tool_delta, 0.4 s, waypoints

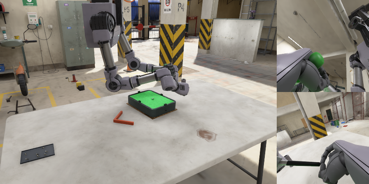R 278 475 1251, 4 58 81, 100 -2 -3, 0, tips 16 40 108, 21 51 109, 5 44 67, -12 42 59, -27 39 53. L 150 350 1323, -80 -10 -60, -43 79 44, 0, tips 15 -23 124, 19 -30 116, 5 -43 77, -11 -39 75, -27 -36 73. Base. Camera 641, 0 37 93, 100 1 0

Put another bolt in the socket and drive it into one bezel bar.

R497502500500499500501t501502500i500497498m500500501r500499501l500499501 L501499500499500501500t504484496i499517485m500500497r500499491l500499486
